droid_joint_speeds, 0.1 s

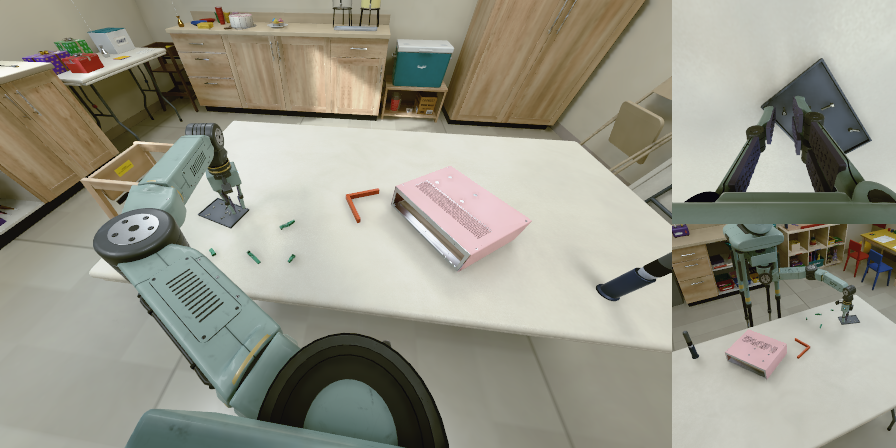R joints -68 95 95 58 83 88 156, 739 422 38, 0 0 -100, -57 82 0, 20. Torso joints 608. Base. Camera 233 10 574, 65 9 -75, 13 -99 0

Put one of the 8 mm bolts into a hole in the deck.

[0.00, -0.06, 0.03, 0.00, 0.03, -0.06, 0.00, 0.90, 0.000, 0.000, 0.000, 0.00]
